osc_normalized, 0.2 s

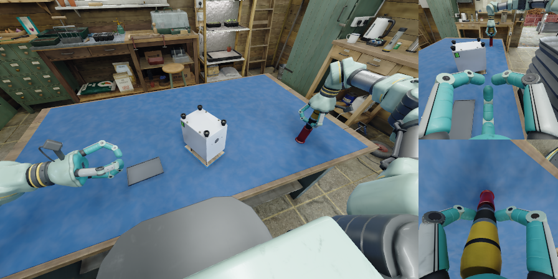R 448 -652 123, -1 -2 -100, 0 100 -2, 31, tips 0 -31 134, 21 8 133, -11 13 131. L 412 132 226, 9 -98 -19, -86 -17 49, 14, tips 0 15 133, 13 -8 133, -13 -7 132. Base. Head -19 47. Camera 99 -26 572, 65 -22 -73, -32 -95 0

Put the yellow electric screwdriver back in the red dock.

[0.000, 0.000, 0.000, 0.000, 0.000, 0.000, 0.51, 0.000, -0.010, 0.021, 0.021, 0.008, 0.001, -0.012, 0.007, -0.006, 0.000, 0.000, 0.000, 0.000, 0.000, 0.000, 0.80, 0.000, 0.000, 0.000, 0.000, 0.000, 0.000, 0.000, 0.000, 0.000, 0.000, 0.000, 0.000, 0.000, 0.000]
